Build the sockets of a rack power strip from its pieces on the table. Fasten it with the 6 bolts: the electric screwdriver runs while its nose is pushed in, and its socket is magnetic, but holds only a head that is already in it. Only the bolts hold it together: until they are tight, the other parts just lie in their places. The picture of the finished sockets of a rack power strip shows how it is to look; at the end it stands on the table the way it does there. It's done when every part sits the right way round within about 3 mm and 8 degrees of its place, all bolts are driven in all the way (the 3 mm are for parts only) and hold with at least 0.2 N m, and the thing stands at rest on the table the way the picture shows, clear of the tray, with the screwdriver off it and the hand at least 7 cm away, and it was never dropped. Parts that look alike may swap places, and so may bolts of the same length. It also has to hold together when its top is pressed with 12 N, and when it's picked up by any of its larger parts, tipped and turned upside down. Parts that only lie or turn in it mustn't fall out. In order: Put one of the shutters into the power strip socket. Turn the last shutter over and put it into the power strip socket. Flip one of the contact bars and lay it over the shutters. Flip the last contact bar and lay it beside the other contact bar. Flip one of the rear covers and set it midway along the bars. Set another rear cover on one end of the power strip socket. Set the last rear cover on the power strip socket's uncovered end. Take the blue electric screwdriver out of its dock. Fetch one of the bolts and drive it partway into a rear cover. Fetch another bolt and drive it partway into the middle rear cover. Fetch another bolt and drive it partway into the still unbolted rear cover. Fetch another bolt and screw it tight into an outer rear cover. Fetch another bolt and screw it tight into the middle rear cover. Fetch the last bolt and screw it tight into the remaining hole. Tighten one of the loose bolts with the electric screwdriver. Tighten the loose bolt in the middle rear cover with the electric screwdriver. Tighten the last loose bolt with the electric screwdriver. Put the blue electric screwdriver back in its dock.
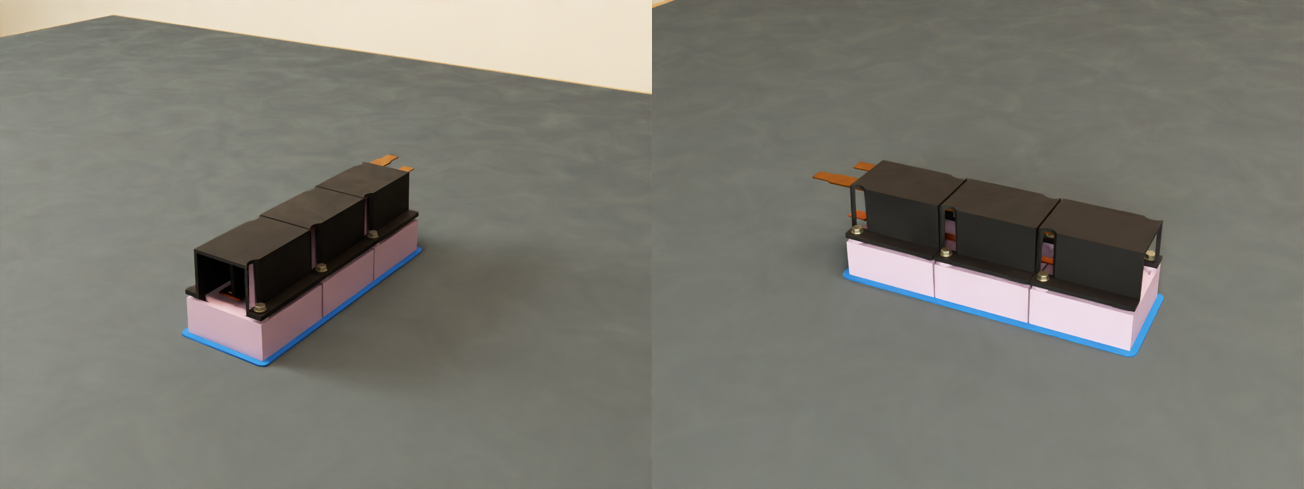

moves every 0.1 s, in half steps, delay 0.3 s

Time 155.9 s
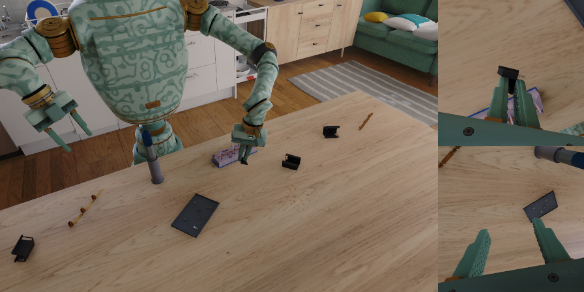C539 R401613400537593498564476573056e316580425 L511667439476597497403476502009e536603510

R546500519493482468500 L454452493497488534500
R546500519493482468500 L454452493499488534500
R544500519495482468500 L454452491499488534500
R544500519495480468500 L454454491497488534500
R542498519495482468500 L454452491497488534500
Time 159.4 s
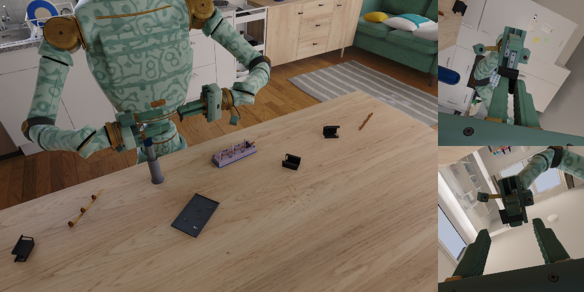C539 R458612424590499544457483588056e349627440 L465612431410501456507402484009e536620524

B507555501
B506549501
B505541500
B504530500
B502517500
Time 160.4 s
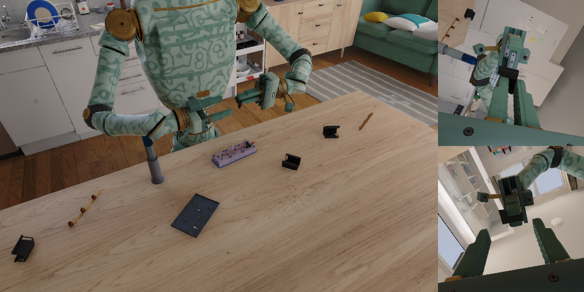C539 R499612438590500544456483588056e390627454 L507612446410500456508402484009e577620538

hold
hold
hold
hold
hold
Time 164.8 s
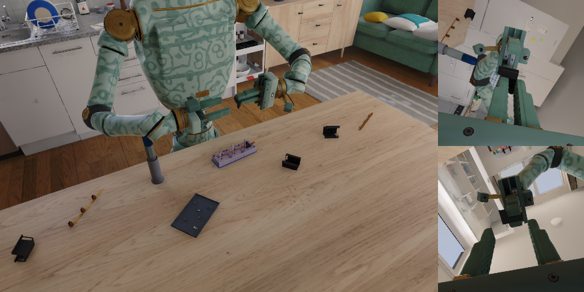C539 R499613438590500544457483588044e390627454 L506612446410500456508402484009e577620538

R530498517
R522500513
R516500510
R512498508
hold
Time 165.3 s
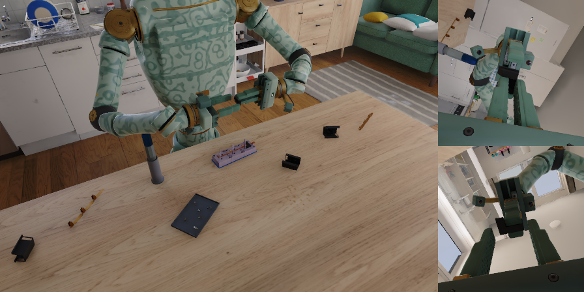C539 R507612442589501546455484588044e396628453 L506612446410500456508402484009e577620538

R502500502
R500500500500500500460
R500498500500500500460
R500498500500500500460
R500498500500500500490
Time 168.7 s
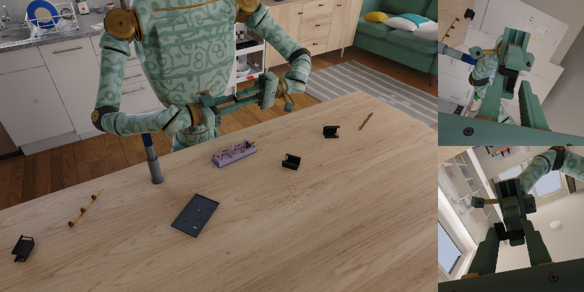C539 R508612443589501546455483588032e396628453 L507612446410500455508402484022e577620539

R485544564481494530500 L532500517
R487544562479496530500 L532500515e504500520
R487544558479496530500 L530500515e498506520
R489544552481494530500 L530500517
R493544544481494530500 L532498517e500504518
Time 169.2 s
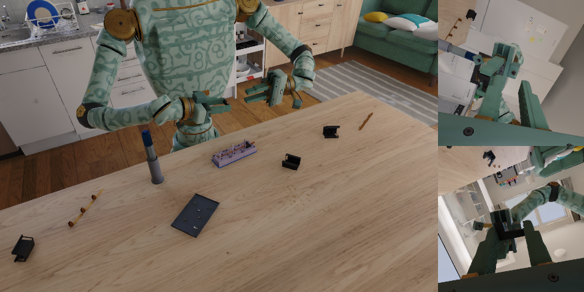C539 R500621454585526546456486589032e386623451 L515612450411500455508402484022e579618544

R499544538481494530500 L532498515e496508516
R501542534481496530500 L530498515
R501540530479496530500 L530500515e498504516
R503540526479494530500 L530500515e494508514
R504542520481494530500 L524500513
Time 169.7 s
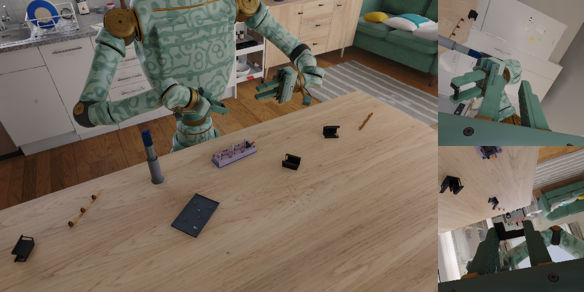C539 R498633467571556542455490589032e388619446 L524612455411500455508402484022e579619550

R506542516481496530500 L518498510
R506540512481496530500
R508540508479496530500 L502500502
R510540502479496530500
R514538496481496530500
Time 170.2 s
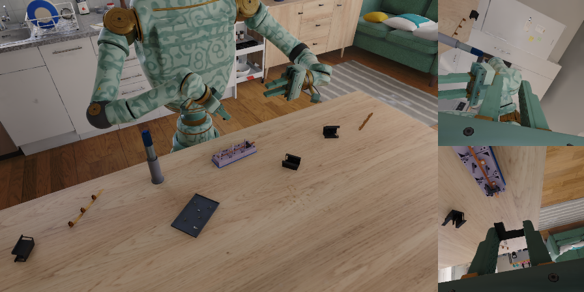C539 R499645473550580532454494588032e402617441 L531612458411500455508402484022e579620554

R516536490481496530500
R518536486479494530500
R520536482479494530500
R520538480481496528500
R516546484485498522500
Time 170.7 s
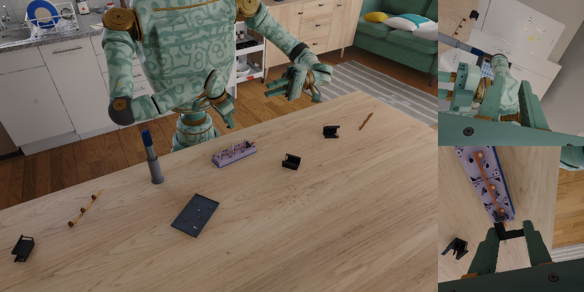C539 R502656473524596517451497587032e422612438 L531612458410500455508402484022e579620554

R512552490490498514500
R506546496494498506500
R500532500
R498516502
hold
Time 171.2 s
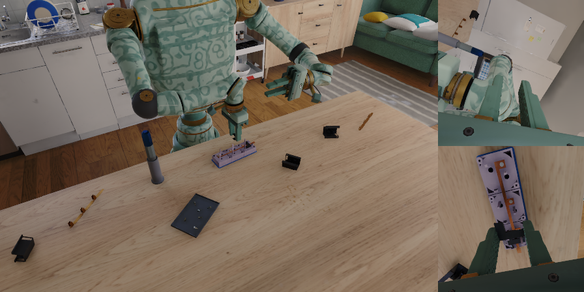C539 R507668468501600502449498586032e439610442 L531612458410500455508402484022e579620554

hold
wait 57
R500506500500500498500
R500514500502500496500
R498524500e486522510
R498530500
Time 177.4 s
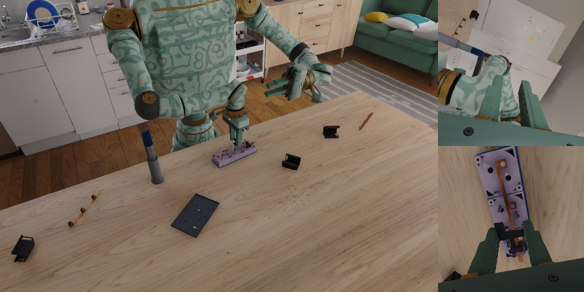C539 R507672468500600501448499586032e439612443 L531612458410500455508402484022e579620554

R498528500500500498500
R498522498
R496516498
R498510500
R498508500
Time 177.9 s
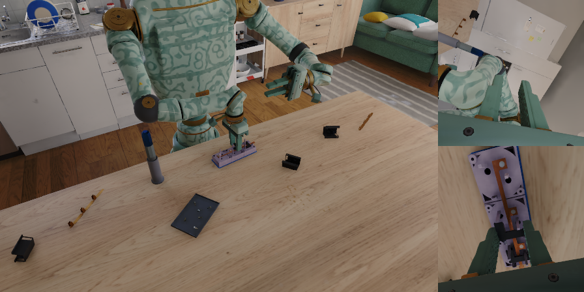C539 R507679468502600502448499585032e437617446 L531612458410500455508402484022e579620554

R500506500
hold
hold
hold
hold
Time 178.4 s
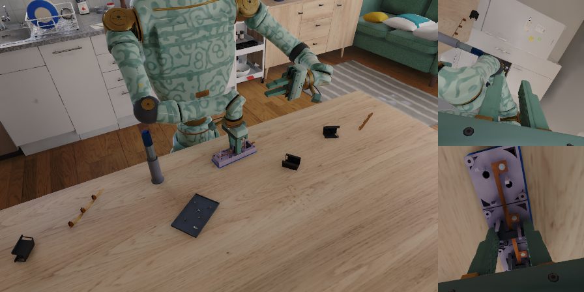C539 R507682468503600502448499585032e436618447 L531612458410500455508402484022e579620554

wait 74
R500500500500500500514
R500500500500500500507
hold
hold
hold
hold
hold
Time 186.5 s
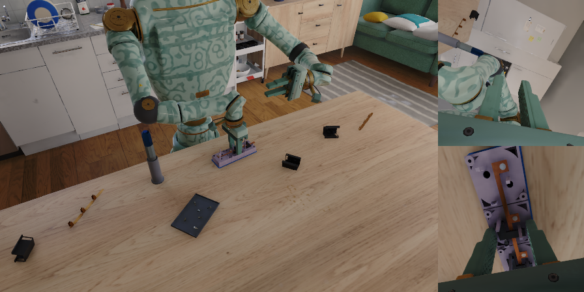C539 R507682468503600502448499585039e436618447 L531612458410500455508402484022e579620554

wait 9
R500496502
R498490502
R498478500
R500456498
R500442500
R500452500
R500470500
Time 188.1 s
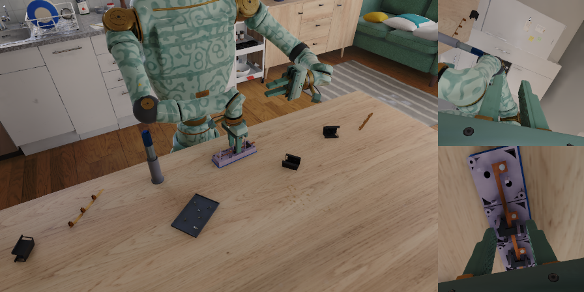C539 R506679468503600502448499585039e436617446 L531612458410500455508402484022e579620554

R500486500
hold
hold
hold
hold
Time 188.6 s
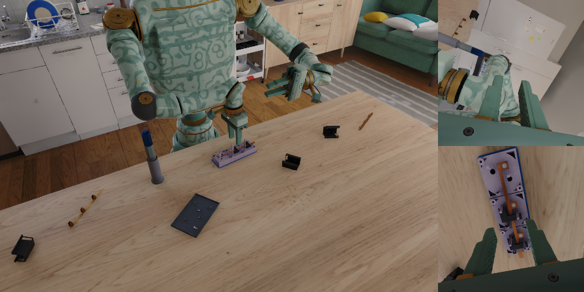C539 R507670468503600502448499585039e437612442 L531612458410500455508402484022e579620554

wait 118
L504502504500500496500
L516508510498502490500
L530516517496504482500
L547524525493504472500
L557530529491504466500
L561532529491506464500
L561532527491506464500
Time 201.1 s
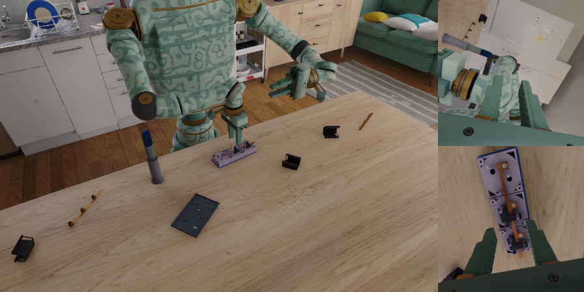C539 R507670468503600502448499585039e437612442 L536615461410508457498401486022e581618555

L561532527491506464500
L561532529493508466500
L563532531493510466500
L565534533493510466500
L563532533493510466500
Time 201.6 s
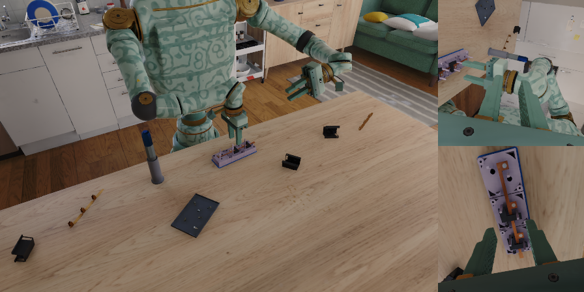C539 R507670468503600502448499585039e437612442 L553624468415533459466406495022e586610560

L559530533495512466500
L561530533495514466500
L563530531495514466500
L565532529495514466500
L565532529497516466500
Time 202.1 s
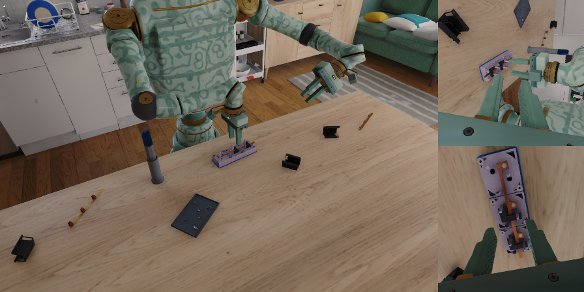C539 R507670468503600502448499585039e437612442 L571633477425556465438422506022e589604564

L565530529499516468500
L563530529499516468500
L563530531499518468500
L563528531499520468500
L563526531501520470500
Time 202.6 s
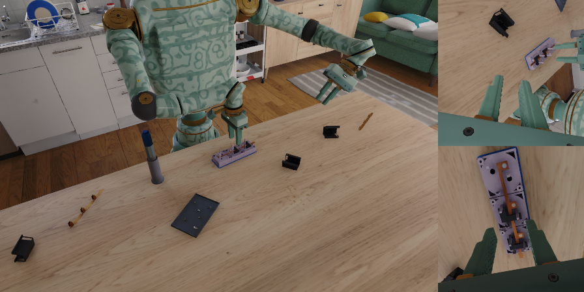C539 R507670468503600502448499585039e437612442 L589641485441576472419444518022e591600565

L563526531503520470500e498504496
L565528533503520470500
L565528533503520470500
L567528532505522470500
L565528531505522472500
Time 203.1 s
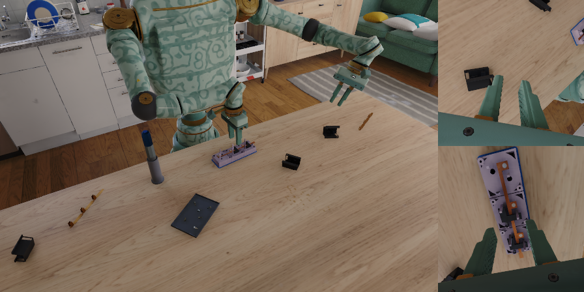C539 R507670468503600502448499585039e437612442 L607649493460590482412468534022e591599565

L565528531507522472500
L565526535507524472500
L565526535507524472500
L559526531507520474500
L544520521506516480500
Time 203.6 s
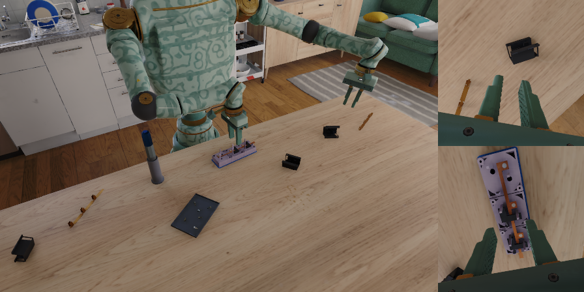C539 R507670468503600502448499585039e437612442 L625656501482598493415489552022e591601563

L530512513504510486500
L514504506502504492500
hold
hold
hold
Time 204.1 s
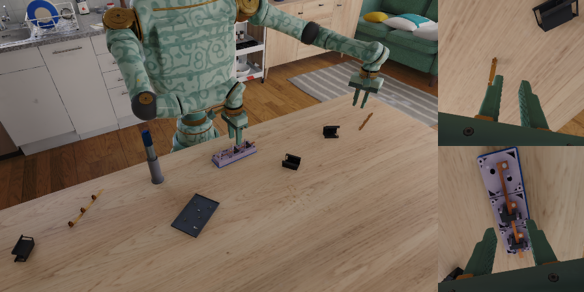C539 R507670468503600502448499585039e437612442 L638661507499600499423500564022e590602563

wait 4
B500503500
B500512500
B500524500
B500532500
B500535500
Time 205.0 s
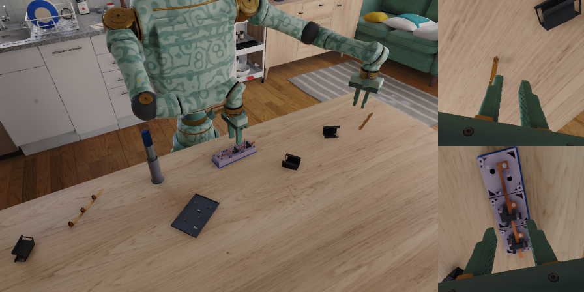C539 R507670468503600502448499585039e438612443 L638661507500600499423500564022e591602563

B500531500
B500523499
B500511500
hold
hold
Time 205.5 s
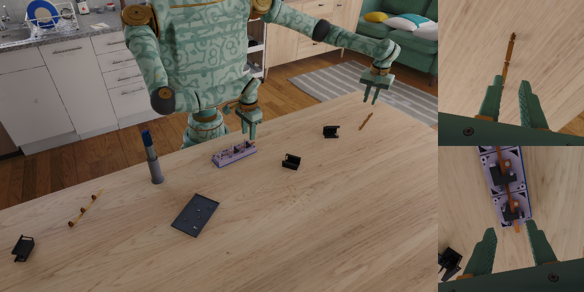C539 R521670475502600502448499585039e451612450 L653661515500600499423500564022e604602570

hold
hold
hold
hold
hold
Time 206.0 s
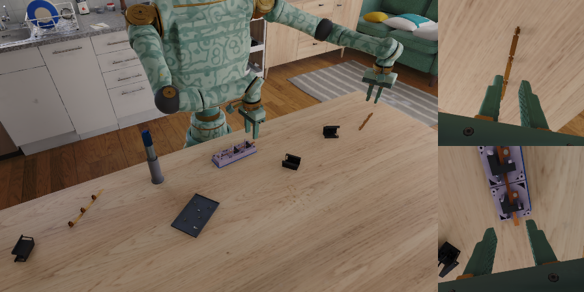C539 R523670476503600502448499585039e454612451 L655661516500600499423500564022e607602571

hold
hold
hold
hold
hold
hold
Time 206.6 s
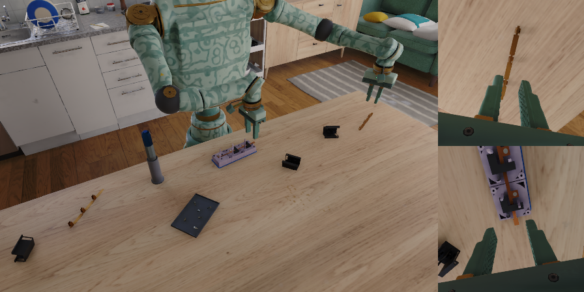C539 R523670476503600502448499585039e454612451 L655661516500600499423500564022e607602571

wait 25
L500504500500500500530
L498522498
L498540498
L500556498
L500558498
L498544500
L498526502
